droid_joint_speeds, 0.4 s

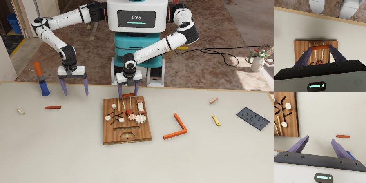R joints 73 67 -80 114 -98 87 41, 405 -314 108, 0 0 -100, 9 -100 0, 103. L joints 99 5 -117 93 -70 61 -82, 364 -34 74, -16 -7 -98, -32 95 -1, 79. Torso joints 357. Base. Camera 1364 76 975, -75 -4 -66, -6 100 0

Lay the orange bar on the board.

[-0.15, 0.29, 0.02, -0.43, 0.04, -0.25, -0.76, 0.19, 0.07, -0.22, -0.15, 0.11, -0.39, -0.11, 0.14, 0.41, 0.000, 0.000, 0.000, 0.000]
